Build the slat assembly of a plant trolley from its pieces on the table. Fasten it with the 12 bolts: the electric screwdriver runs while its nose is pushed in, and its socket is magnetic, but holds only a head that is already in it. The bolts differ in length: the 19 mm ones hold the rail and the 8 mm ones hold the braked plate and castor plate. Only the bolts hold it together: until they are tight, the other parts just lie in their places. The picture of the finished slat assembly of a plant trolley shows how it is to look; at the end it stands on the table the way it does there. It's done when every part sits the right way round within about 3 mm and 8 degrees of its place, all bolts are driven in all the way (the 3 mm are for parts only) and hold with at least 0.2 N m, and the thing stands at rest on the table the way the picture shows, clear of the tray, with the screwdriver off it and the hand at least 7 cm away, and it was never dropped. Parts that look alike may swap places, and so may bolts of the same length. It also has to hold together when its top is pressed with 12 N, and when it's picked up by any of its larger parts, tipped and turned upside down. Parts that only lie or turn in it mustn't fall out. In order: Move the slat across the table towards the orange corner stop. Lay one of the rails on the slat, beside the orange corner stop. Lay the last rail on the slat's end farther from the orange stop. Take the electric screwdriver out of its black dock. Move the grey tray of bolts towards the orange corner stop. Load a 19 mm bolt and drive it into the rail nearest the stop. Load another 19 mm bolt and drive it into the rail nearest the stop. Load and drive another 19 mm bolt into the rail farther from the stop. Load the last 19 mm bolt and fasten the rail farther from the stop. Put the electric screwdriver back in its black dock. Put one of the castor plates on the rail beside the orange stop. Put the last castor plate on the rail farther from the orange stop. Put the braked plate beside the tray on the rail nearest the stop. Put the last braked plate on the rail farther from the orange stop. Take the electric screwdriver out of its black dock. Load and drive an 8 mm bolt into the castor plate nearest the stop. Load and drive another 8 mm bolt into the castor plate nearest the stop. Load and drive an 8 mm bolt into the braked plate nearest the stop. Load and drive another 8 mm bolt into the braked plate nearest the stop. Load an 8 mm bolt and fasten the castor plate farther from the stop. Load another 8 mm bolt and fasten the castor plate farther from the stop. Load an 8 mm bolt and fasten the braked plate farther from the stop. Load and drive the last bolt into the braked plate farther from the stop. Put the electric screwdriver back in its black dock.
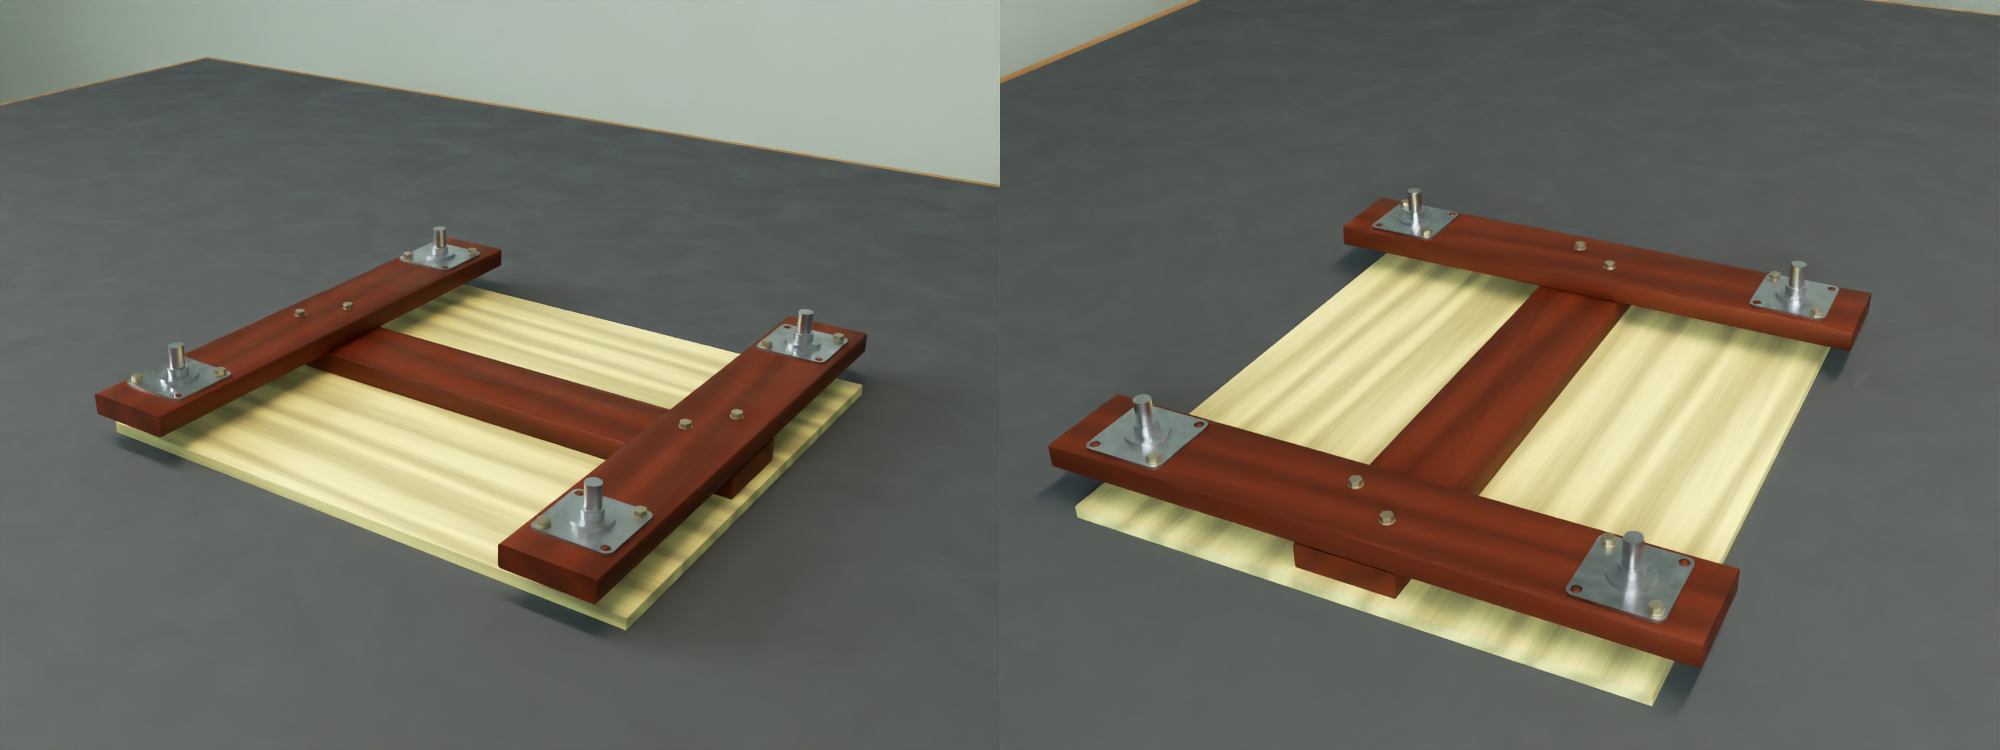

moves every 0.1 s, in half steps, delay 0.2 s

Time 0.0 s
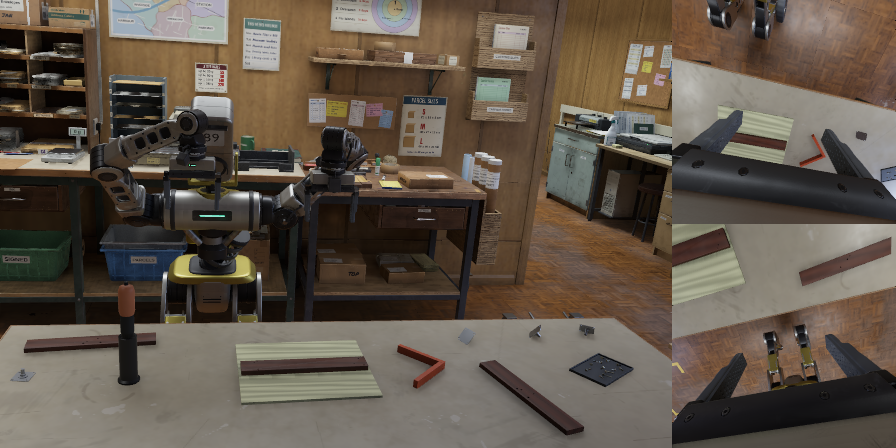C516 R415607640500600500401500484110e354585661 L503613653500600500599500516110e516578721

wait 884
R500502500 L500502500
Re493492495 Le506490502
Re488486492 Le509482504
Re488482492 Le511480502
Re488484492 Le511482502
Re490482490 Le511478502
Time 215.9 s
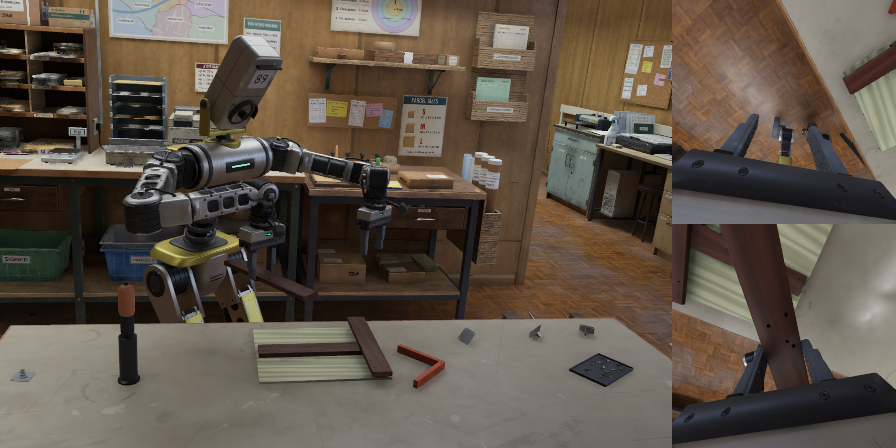C516 R458644623500600501428501430048e399596589 L534644686499600499436499424068e529602761

R508498503499498502500e511492498 L503500509 B498501423
R511498502499496502500 L505500511500498500500 B498501426
R511498502 L505500511500498500500 B498500431
R511500502498496499500 L505498513500496500500 B498500436
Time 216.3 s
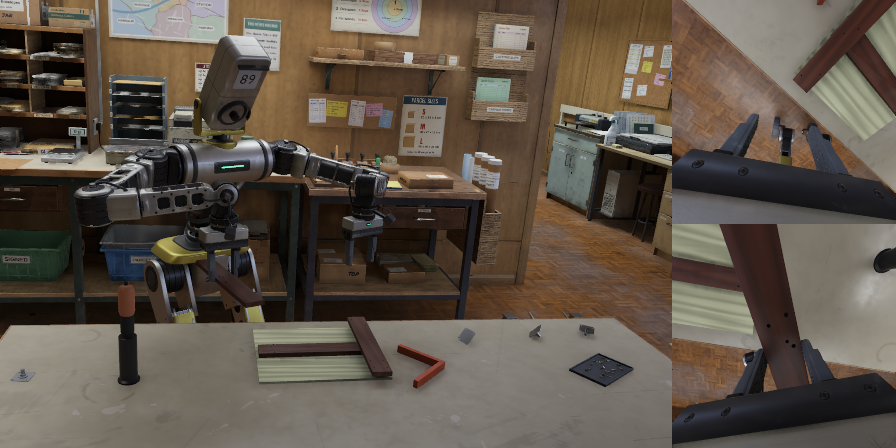C516 R436644616500600500414500448048e370596596 L524644660499600500420499440068e536603733

R513500502 L507500514500496500500 B498500441
R515500503500496500500 L510500517500496500500 B499500446
R516500501500496500500 L512500518500494500500 B499500452
R519500501500494500500 L513500516500494500500 B499500458
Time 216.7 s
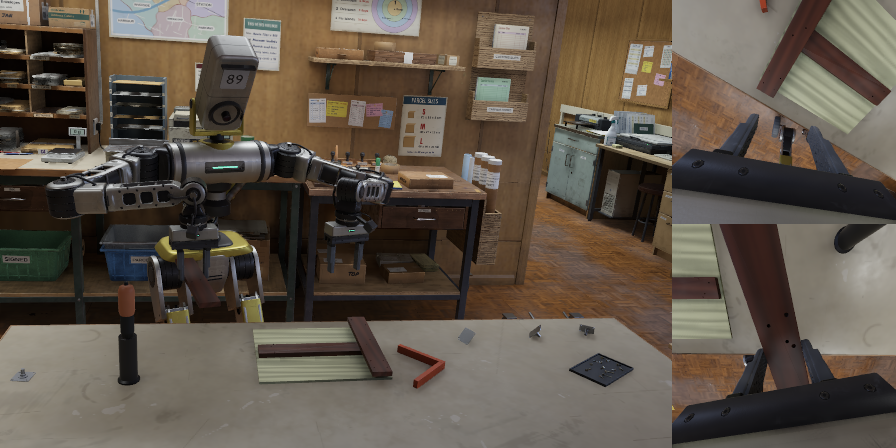C516 R419644615500600500407500463048e349596607 L513644644499600500411499454068e538603713

R521498502500494500500 L514500519500494500500 B499500464
R522498500500494500500 L515500520500494500500 B499500471
R522500500500494500500 L518500520500494500500 B499500479
R523500501500494500500 L519500522500494500500 B500500486
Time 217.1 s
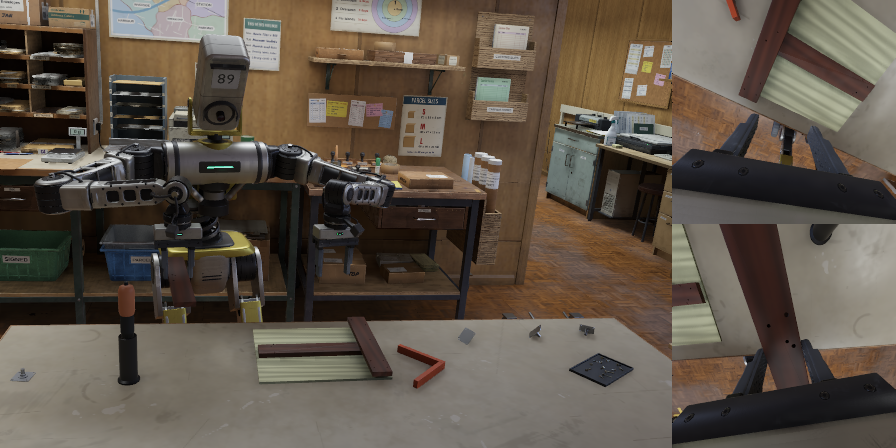C516 R411644615500600500404500470048e339596615 L506644636499600500408499461068e538602701

R524498500500494500500 L520502524500494500500 B500500493
R523498499500494500500 L518502520500494500500
R520498499498494499500 L515500517500494500500
R513500499498496499500 L510498514
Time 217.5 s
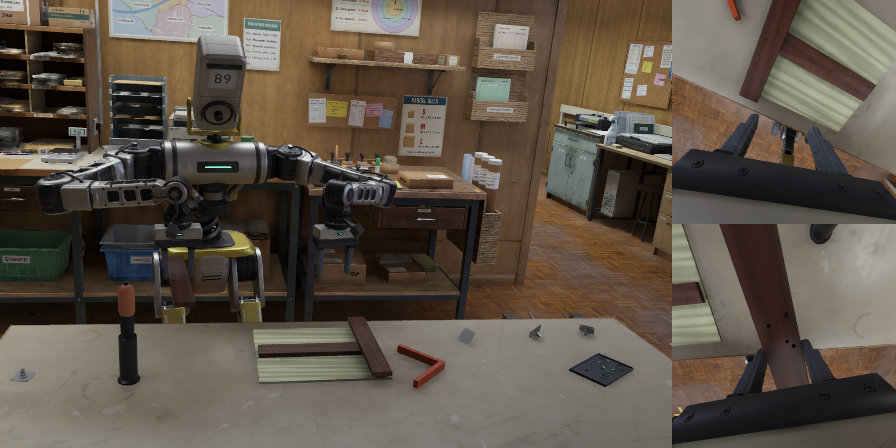C516 R412644615500600500405500469048e340596617 L507644637499600500408499460068e539602701

R507500500 L504500508
hold
hold
hold
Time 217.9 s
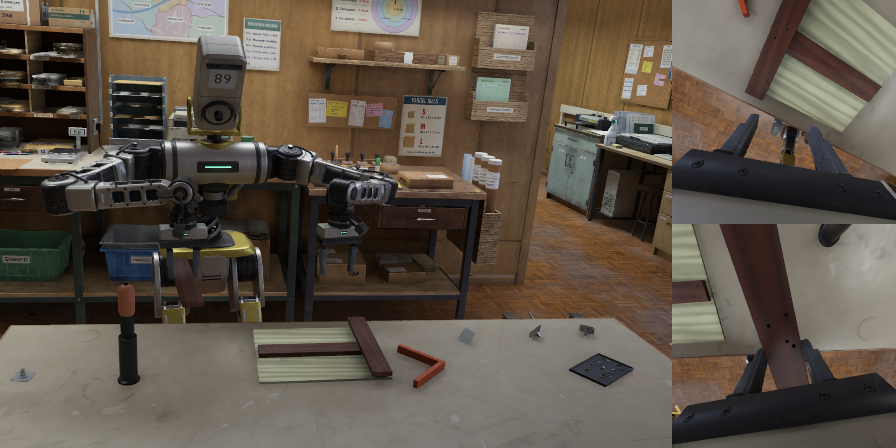C516 R414644615500600500406500467048e342597616 L509644640499600500409499458068e540601704

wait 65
R502498501501500498500 L498500499499500502500
R506498502502500494500 L492498497498500506500
R511496505505500486500 L482496495495500514500
R519494511509500472500 L465494491489502527500
R530492516514500461500 L450490488484502538504
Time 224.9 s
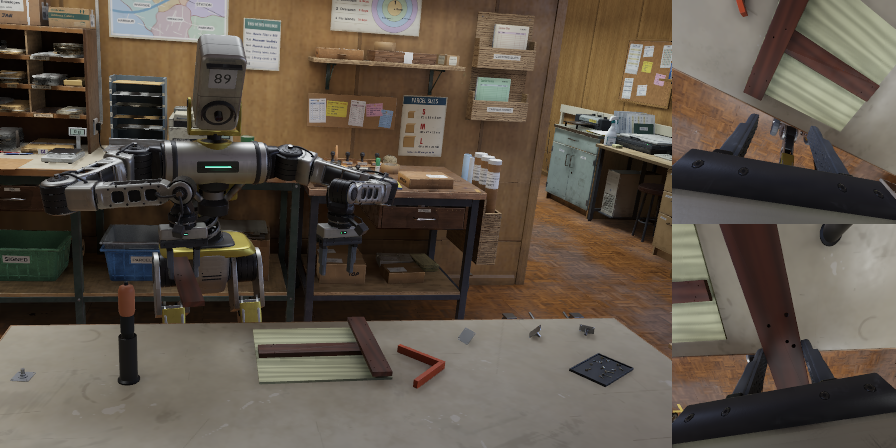C516 R415644615502600500406502467048e342597616 L508644640497600499409497458068e540601705

R539486517517500451500 L435486485480502547500
R543484519520500446500 L428484482478502553500
R543482519519500443500 L427482479477502555500
R543482519519500443500 L427480479476502556500
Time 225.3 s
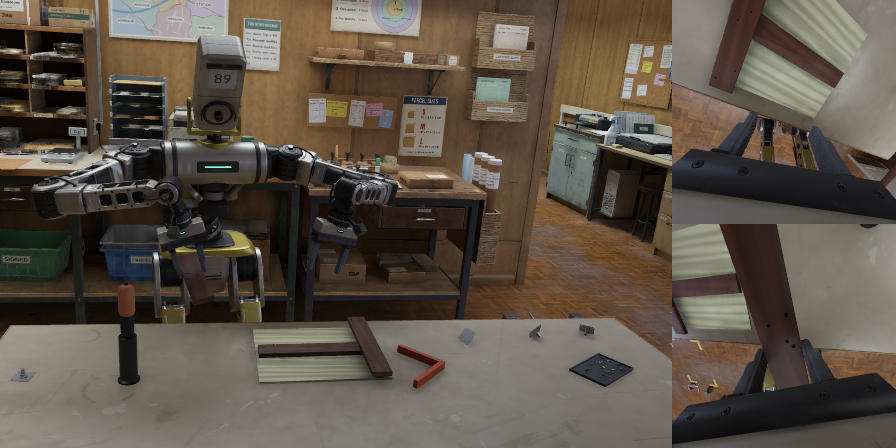C516 R421642618528595510410530469048e334601620 L498642637472595489413470461072e541603709

R541480521521500441500 L428482482476504556500
R541480521522500443500 L429482483476504556500
R540480520522500443500 L432480483476502556500
R538478519519500443500 L435478482476502556505
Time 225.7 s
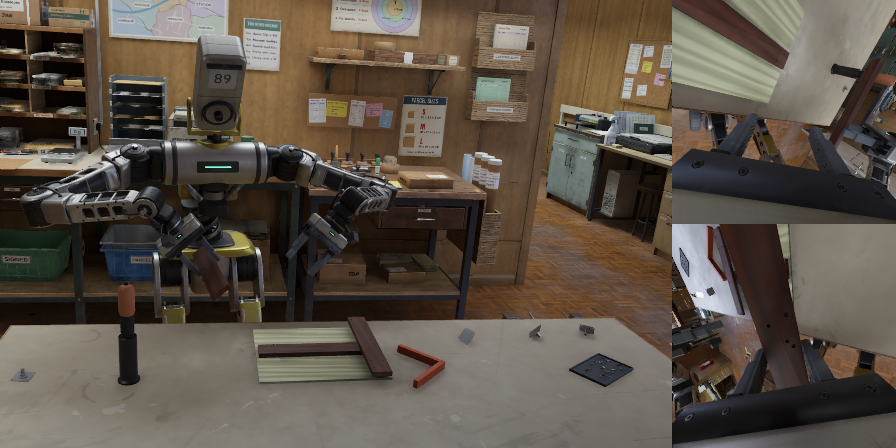C516 R430638622565573523431569476048e325609627 L483638633436573476433432471072e541608714

R536476518519502443500 L435476482476502556500
R536474518521500444500e507564532 L436474483477502555500
R532476517518500449500 L444476486481502550497
R525480512514500459500 L454478490483502542500
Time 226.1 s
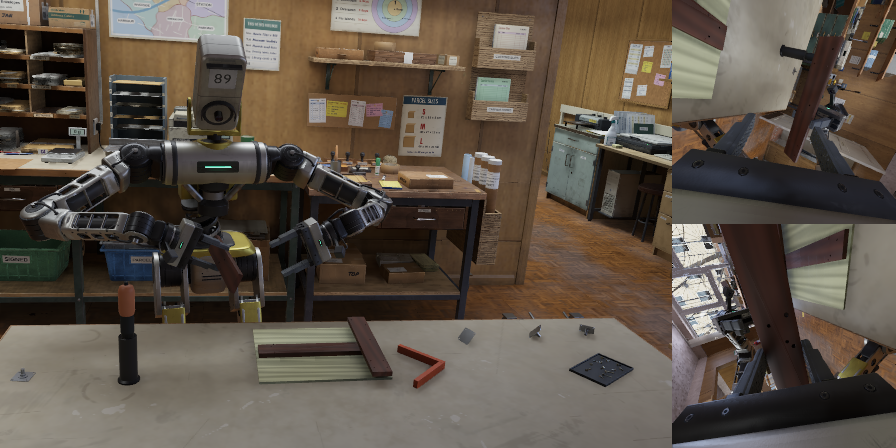C516 R438633627588536531466593489048e322620634 L468633629413536467467407486077e537619716

R515486510510500471500 L467484495488502528500
R508490506506500480500 L479490495493500517500
L492496497497500508500
hold
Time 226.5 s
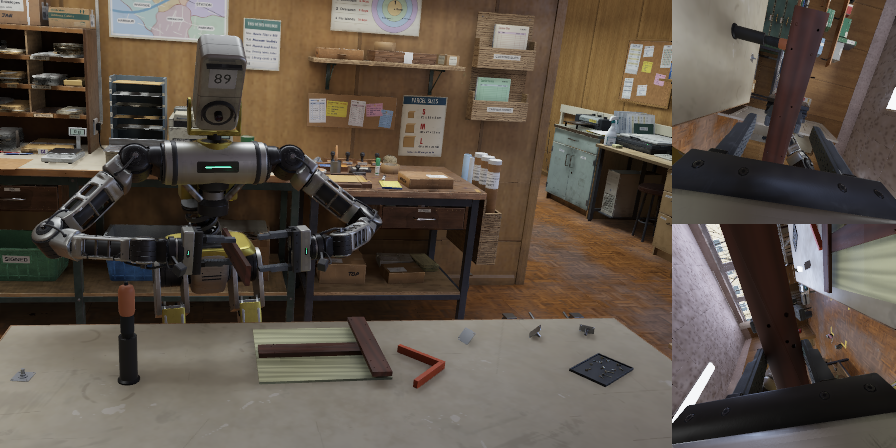C516 R444629629594504533496600500048e326633640 L458629627406504466496400498074e530631715

L500500500
hold
hold
hold
L497500501
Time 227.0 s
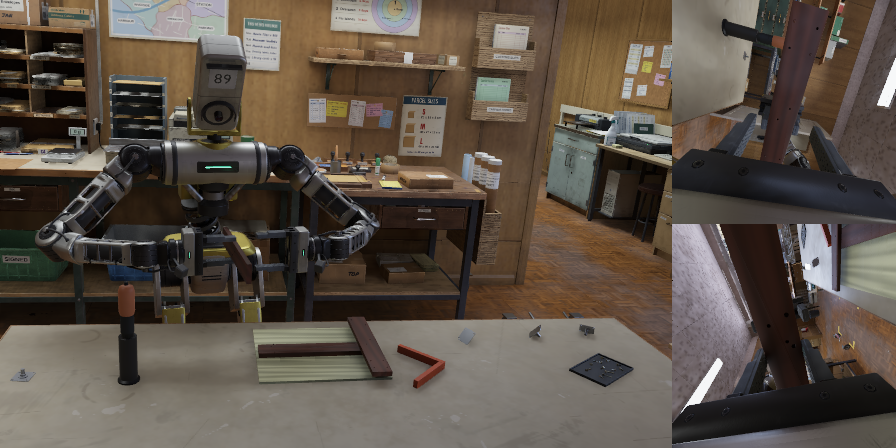C516 R444628629594500533500600501048e327635641 L457628626406500466500400500074e529633714

L492498497
L485498494500500500503
L472498491
L463500487500500500495
L461500486
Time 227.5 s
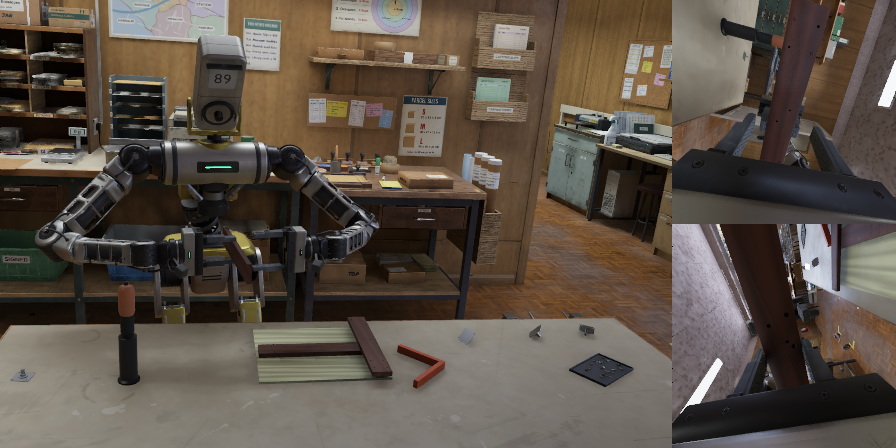C516 R444629630594500533500600501048e327635641 L455628626406500466500400500077e528633713

L466502486500500500497
L475500490
L482500495
hold
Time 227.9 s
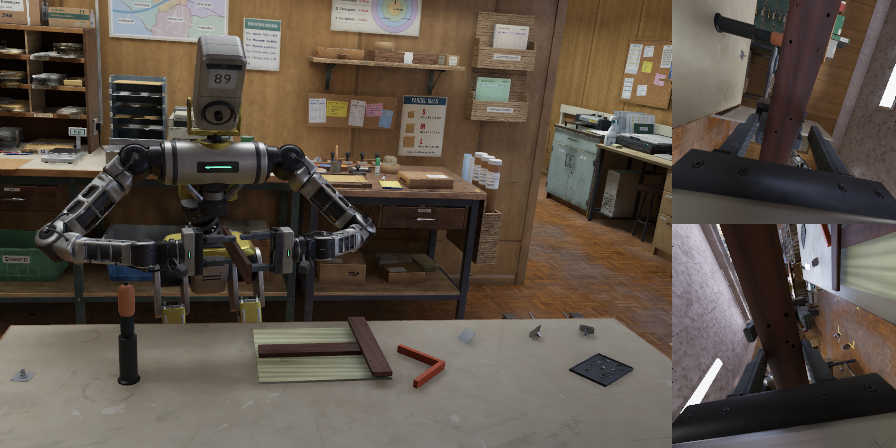C516 R444628630594500533500600501048e327635641 L447628623406500466500400500070e526635708

hold
L500500500500500500465
hold
hold
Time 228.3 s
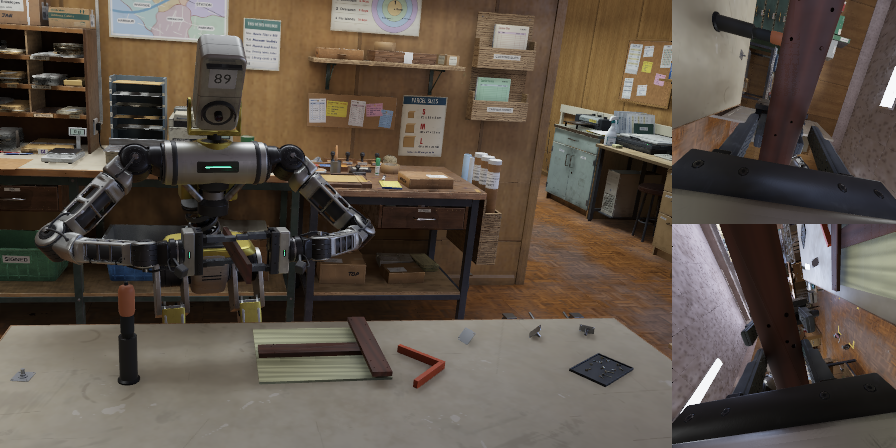C516 R444628629594500533500600501048e327635641 L445628622406500466500400500055e525635707

hold
L500498500500500500490
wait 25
R500500500502500501522
hold
R500500500500500500500
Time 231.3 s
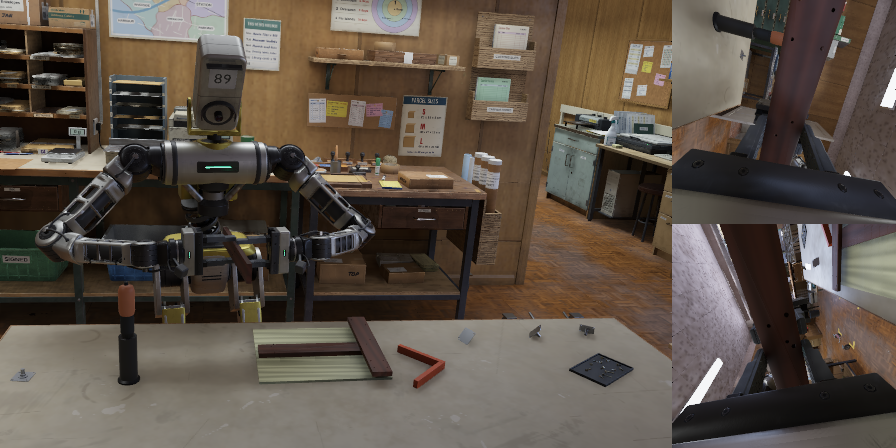C516 R444628629594499533501600501048e327635641 L445628622406501466499400500047e525635707

R500500500
R496500499
R486498495
R473498489 L500502500
R458498483499500502500 L501504498499500497500
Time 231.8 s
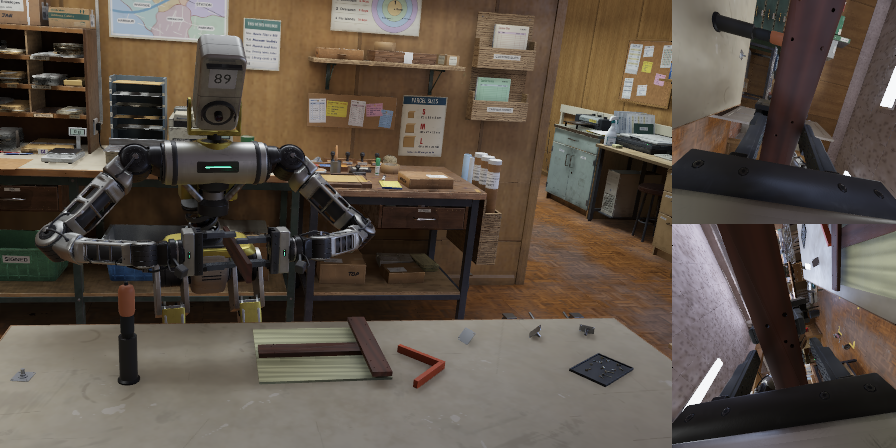C516 R444629629594499533500600501070e327635642 L445628622406500466500400500047e525635707

R444502479497500508500 L501512496502502489500
R433508474493500517500 L501524491506502477500
R432516468490500529503 L505538486510504463500
R440520464485500543500 L509554480514504451500
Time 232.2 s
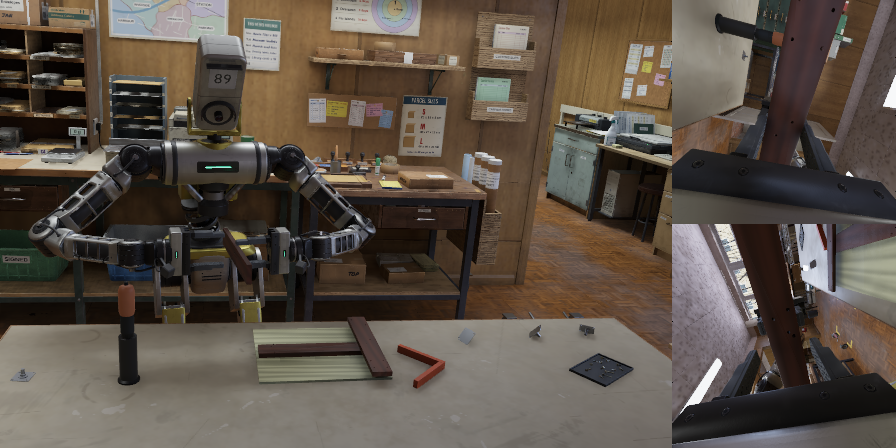C516 R435628626594502533498600500070e321631644 L445629622406504467496400499047e526634706

R444524462481498552494 L511564476514504444500
R444528462479498559500 L513564477516506441500
R439528461477500562500 L515562479517506439500
R438528460477500562500 L519562476516504438500
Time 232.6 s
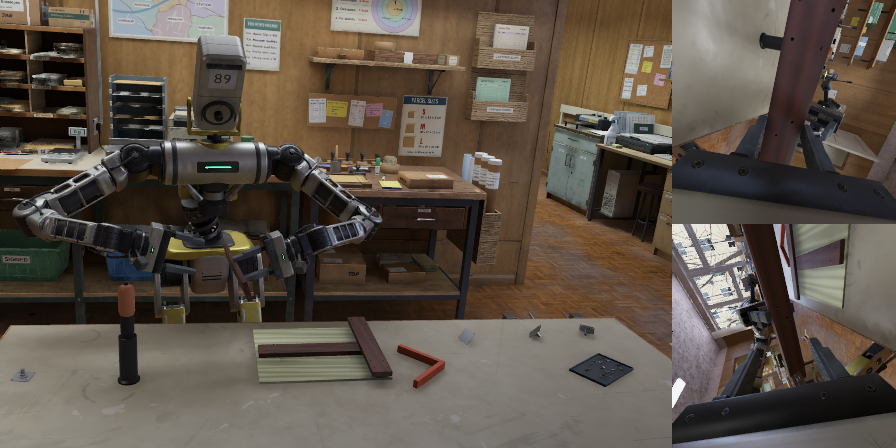C516 R422632619589532532469595490067e313618642 L447640618412537471464407491047e529624697

R439526458477500562497e511460473 L519560476515504440500
R437522457478500560500 L517558478515506440500
R434518458478500560500 L517556478516506438500
R434520458479500563500 L520556477516504438500
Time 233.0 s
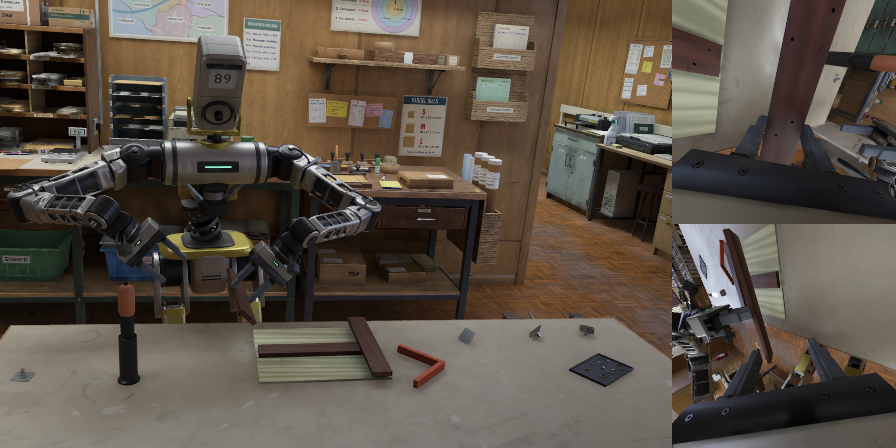C516 R409638610564573523431568476064e313608636 L450654613436575481427434484047e526614683

R436518459478500560497 L522552479515504442500
R443514463480500554507 L520546482513504449500
R453510470484500545500 L515536486510504456500
R469506479489498531500 L510522490507504468500
